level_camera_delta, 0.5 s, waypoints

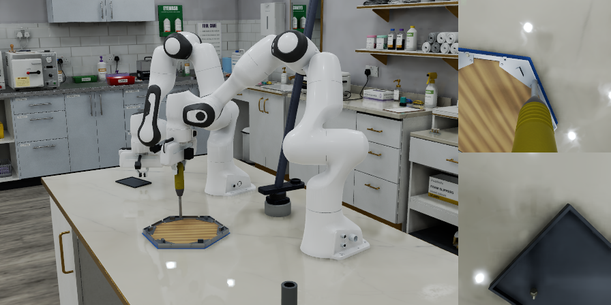R -404 662 2381, 0 100 0, -100 0 3, 11. L -190 510 1894, -4 100 1, 42 0 91, 34. Camera 707, 0 23 97, 100 2 0

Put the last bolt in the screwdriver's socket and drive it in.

R500500500499499500500 L500505500500500500493
